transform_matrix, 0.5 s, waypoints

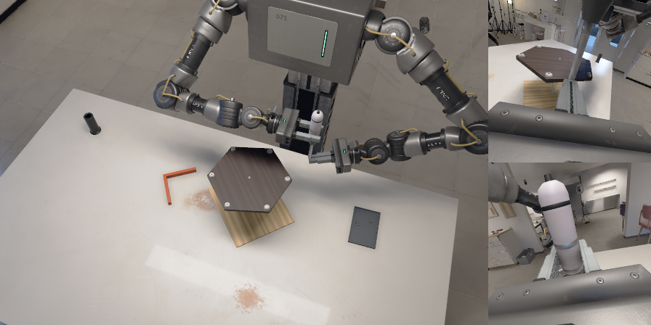R 335 143 384, -9 100 0, 100 9 1, 34. L 333 140 241, 42 -89 -15, -90 -43 1, 2. Base. Camera 1138 277 1402, -50 -24 -83, -40 92 -3
right matrix: -0.009 0.996 -0.093 0.335 -0.002 0.093 0.996 0.143 1.000 0.009 0.001 0.384; gripper: 0.034
left matrix: 0.076 -0.904 0.422 0.333 -0.131 -0.428 -0.894 0.140 0.988 0.013 -0.151 0.241; gripper: 0.002
base: 0.000 0.000 0.000

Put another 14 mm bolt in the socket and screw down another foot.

right matrix: -0.004 0.995 -0.101 0.335 0.003 0.101 0.995 0.143 1.000 0.003 -0.003 0.382; gripper: 0.000
left matrix: 0.035 -0.904 0.425 0.334 -0.045 -0.427 -0.903 0.138 0.998 0.013 -0.056 0.244; gripper: 0.004
base: 0.000 0.000 0.001
